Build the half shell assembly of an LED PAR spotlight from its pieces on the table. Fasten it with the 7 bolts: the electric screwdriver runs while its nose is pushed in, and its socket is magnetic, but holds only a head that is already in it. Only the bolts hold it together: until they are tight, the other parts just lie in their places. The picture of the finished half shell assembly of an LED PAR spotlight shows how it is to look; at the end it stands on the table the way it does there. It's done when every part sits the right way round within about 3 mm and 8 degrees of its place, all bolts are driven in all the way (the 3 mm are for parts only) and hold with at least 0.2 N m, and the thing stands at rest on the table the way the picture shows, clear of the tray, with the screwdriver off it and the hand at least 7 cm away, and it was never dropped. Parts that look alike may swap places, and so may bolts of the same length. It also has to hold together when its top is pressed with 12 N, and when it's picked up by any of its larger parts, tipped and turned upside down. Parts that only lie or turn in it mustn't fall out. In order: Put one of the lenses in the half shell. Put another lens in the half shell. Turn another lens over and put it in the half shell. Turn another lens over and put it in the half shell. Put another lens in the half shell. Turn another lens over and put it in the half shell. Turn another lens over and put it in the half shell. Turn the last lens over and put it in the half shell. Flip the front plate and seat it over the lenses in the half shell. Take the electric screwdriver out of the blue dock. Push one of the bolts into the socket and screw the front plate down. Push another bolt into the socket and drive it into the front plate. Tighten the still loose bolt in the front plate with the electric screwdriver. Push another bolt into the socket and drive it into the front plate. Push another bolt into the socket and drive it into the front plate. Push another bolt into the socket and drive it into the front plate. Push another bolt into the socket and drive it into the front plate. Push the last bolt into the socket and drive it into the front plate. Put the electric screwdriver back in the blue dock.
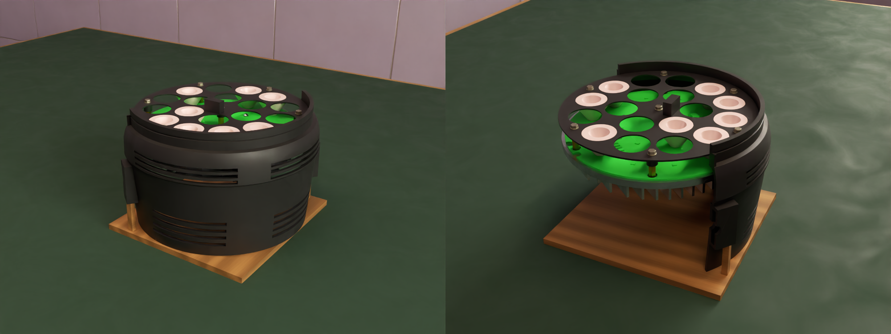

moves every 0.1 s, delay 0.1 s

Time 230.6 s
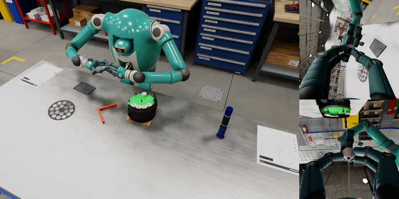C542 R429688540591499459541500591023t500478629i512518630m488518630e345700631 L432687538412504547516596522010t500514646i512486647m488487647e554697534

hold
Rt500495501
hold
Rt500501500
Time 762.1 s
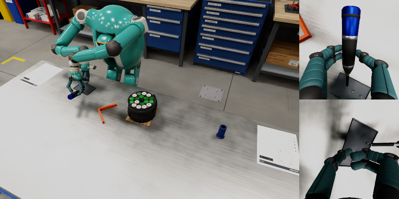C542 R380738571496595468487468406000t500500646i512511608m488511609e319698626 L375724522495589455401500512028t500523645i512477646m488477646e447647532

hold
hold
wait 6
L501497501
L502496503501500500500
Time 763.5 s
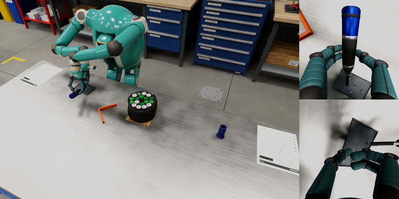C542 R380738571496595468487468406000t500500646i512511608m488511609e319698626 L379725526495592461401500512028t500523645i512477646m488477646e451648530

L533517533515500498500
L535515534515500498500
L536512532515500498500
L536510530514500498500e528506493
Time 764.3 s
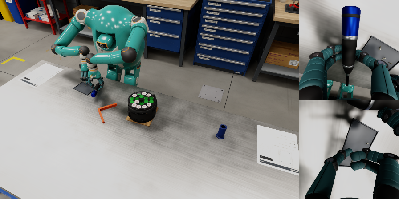C542 R380738571496595468487468406000t500500646i512511608m488511609e319698626 L405737551499600497401500513028t500523645i512477646m488477646e471656525

L502508501
L500505500501500500500
L499502500
hold
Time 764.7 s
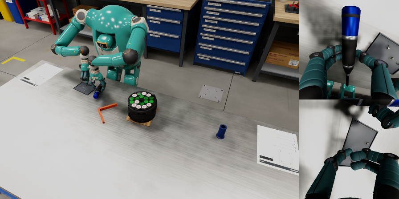C542 R380738571496595468487468406000t500500646i512511608m488511609e319698626 L406740552500600499401500513028t500523645i512477646m488477646e471658525

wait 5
L500499500
L500500500
L500501500
L500501500
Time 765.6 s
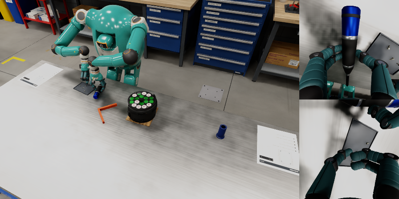C542 R380738571496595468487468406000t500500646i512511608m488511609e319698626 L406741552500600499401500513028t500523645i512477646m488477646e471658525

L500501500
L500501500
L500501500
L500502500
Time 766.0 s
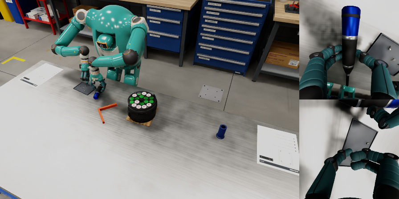C542 R380738571496595468487468406000t500500646i512511608m488511609e319698626 L406742552500600499401500513028t500523645i512477646m488477646e471658525

L500499500
hold
hold
hold
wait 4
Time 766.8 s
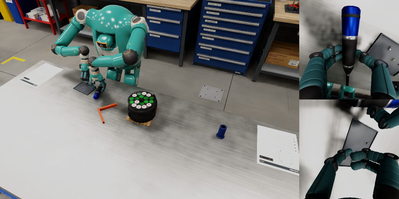C542 R380738571496595468487468406000t500500646i512511608m488511609e319698626 L406742552500600499401500513030t500524645i512477646m488477646e471658525

L500500500t500488496i500510497m500510497
Lt500499500i500501500m500501500
Lt500501500i500499500m500499500
Lt500502500i500498500m500498500
Lt500503500i500497500m500497500
Lt500503500i500497500m500497500
Lt500503500
Lm500498500
Lt500502500i500499500
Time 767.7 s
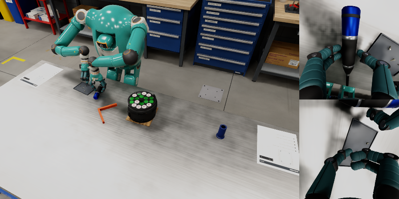C542 R380738571496595468487468406000t500500646i512511608m488511609e319698626 L406742552500600499401500513041t500530645i512472646m488472647e471659525

Li500499500m500499500
Lm500499500
hold
hold
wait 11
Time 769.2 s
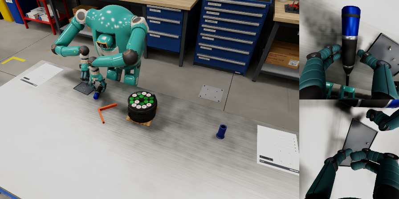C542 R380738571496595468487468406000t500500646i512511608m488511609e319698626 L406742552500600499401500513041t500530645i512472646m488471647e471659525

hold
L500501499
hold
L500501499501500500500
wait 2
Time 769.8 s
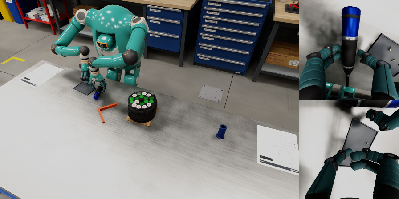C542 R380738571496595468487468406000t500500646i512511608m488511609e319698626 L406742551500600499401500513041t500530645i512472646m488471647e471659525

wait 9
Lt500498500i500501500m500502500
Lt500495500i500504500m500505500
hold
Lt500495500i500504500m500505500
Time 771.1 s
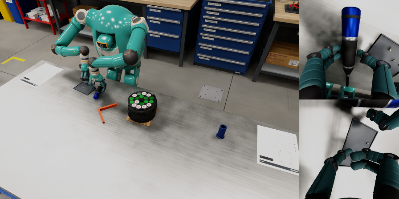C542 R380738571496595468487468406000t500500646i512511608m488511609e319698626 L406742551500600499401500513036t500527645i512474646m488474647e471659525

Lt500495500i500504500m500505500
Lt500501500i500504500m500501500
Lt500493498i500504499m500505499
Lt500483494i500511497m500512496
Lt500474489i500518494m500519493
